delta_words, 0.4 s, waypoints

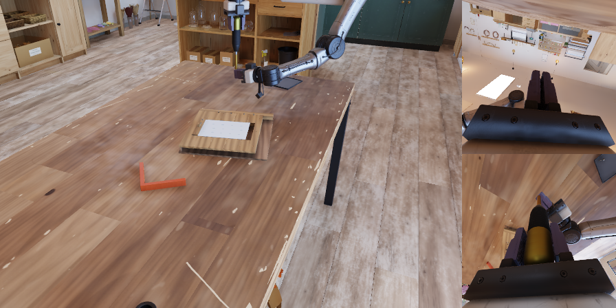R 22 342 1628, 0 100 1, 93 0 36, 36. L 30 546 1623, -79 16 59, -60 -1 -80, 3. Base. Camera 650, 0 51 86, 100 0 0

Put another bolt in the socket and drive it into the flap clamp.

R left 1 down 1 cw 12 close 35 L up 1 tipaway 0 open 3 B500500500
